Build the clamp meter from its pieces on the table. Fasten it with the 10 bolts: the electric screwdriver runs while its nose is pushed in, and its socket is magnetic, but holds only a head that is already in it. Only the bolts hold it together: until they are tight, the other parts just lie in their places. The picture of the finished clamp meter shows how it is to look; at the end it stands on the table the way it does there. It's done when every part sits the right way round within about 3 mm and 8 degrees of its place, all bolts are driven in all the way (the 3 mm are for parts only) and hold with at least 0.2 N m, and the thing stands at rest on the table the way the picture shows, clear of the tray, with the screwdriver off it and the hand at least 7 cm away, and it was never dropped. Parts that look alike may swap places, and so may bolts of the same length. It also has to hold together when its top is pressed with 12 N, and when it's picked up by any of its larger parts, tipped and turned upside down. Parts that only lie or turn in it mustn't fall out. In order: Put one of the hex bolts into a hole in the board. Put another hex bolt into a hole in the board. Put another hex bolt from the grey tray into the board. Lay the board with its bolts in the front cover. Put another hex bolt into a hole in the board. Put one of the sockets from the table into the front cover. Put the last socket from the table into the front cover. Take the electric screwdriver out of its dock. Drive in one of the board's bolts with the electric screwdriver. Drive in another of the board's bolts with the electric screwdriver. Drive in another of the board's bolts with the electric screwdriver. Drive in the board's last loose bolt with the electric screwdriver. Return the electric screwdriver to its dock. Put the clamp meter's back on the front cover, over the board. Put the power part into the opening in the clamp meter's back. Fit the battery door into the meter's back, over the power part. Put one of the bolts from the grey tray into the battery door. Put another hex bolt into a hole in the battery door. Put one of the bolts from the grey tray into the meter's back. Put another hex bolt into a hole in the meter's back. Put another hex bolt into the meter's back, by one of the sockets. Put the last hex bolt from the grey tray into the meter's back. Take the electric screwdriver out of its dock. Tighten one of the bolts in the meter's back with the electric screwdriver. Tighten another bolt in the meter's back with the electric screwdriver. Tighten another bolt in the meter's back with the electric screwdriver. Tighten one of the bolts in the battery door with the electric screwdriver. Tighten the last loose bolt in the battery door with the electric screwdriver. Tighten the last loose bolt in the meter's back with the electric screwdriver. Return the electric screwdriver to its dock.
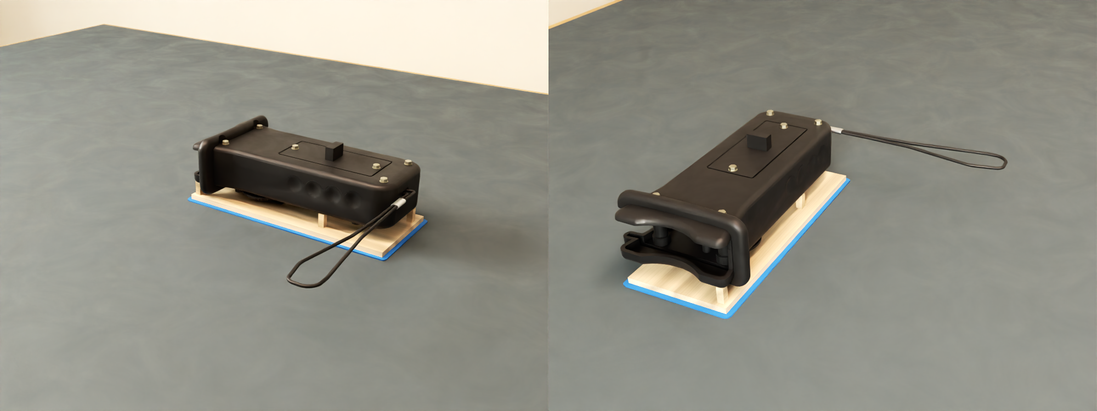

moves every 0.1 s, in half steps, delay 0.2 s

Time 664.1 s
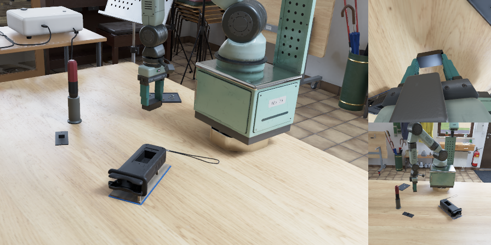C523 R481640618501600500555500584060e490499614

R478418455500442500500
R475428452500440500500
R475442448500436500500
R478456444500436500500
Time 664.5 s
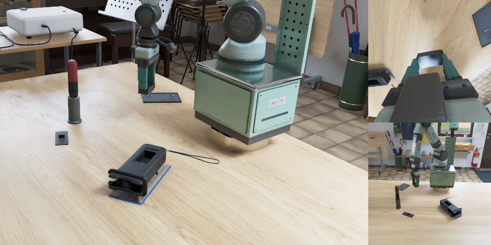C523 R476623608501600500516500599060e505487604

R479472439500436500500
R481482434500432500500
R486490434500434500500
R488492435500434500500
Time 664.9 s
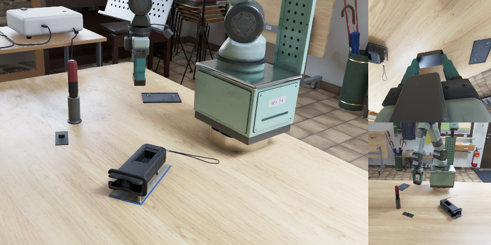C523 R471614594501600501462499592060e509484600

R492496433502432499500
R492498433502434499500
R496500433499434498500
R501500433499434498500
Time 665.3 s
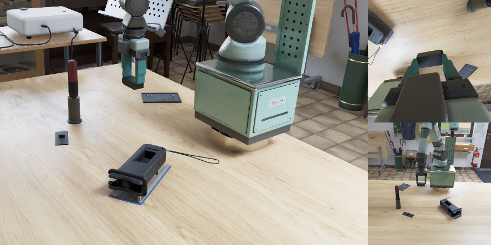C523 R469614582501600503426499567060e506485596

R507500432500434500500
R511500430500434500500
R513498431498434501500
R515500430498434501500
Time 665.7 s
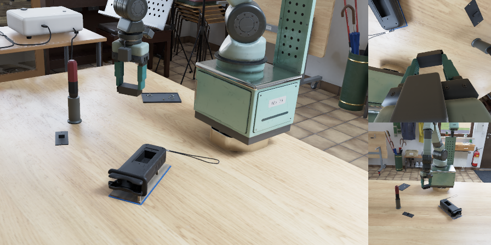C523 R469614567500600503403500523060e504487592

R516506432500434500500
R520512430500432500500
R521520434500434500500e471524472
R525532437500436500500
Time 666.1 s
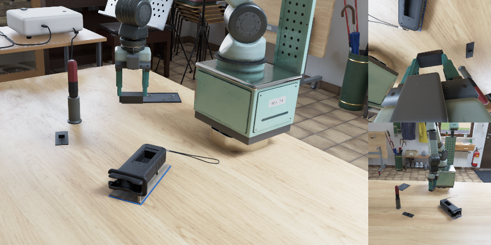C523 R473615552499600503404500472060e500490586

R529542435500434500500
R529548437498436501500
R531552440498438501500
R531554445500444500500
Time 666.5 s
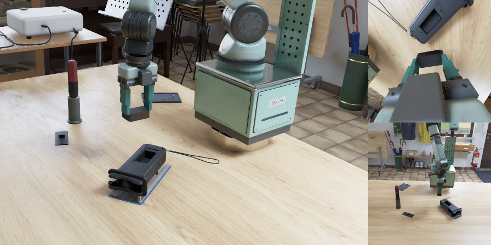C523 R479625536498600502433499426060e493497576

R526548457500456500500
R519538466500468500500
R514528478500478500500
R507516488500490500500
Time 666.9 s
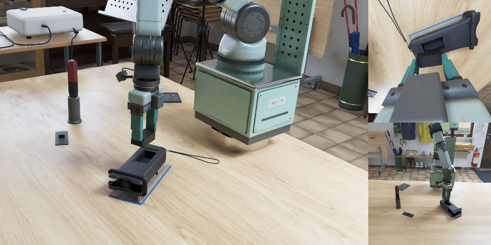C523 R484635527497600501460500408060e488506565

R502508495498496501500
hold
R502498499500500500500
hold
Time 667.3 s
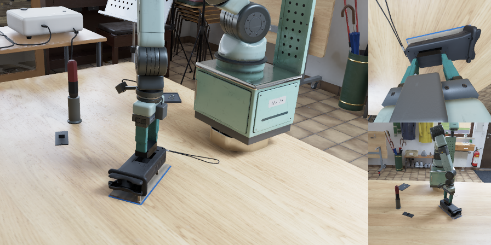C523 R485639524497600500468499405060e488508562

R500498500
hold
hold
hold
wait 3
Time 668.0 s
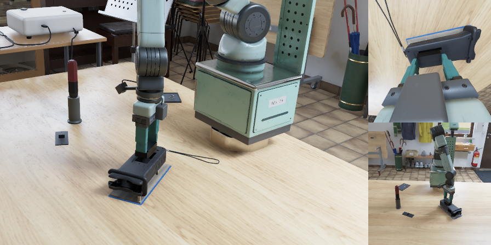C523 R485638524497600500467499405060e488508562

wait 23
R500502500
R500508500
R499512498500498500500
hold
R500500500
R500498500
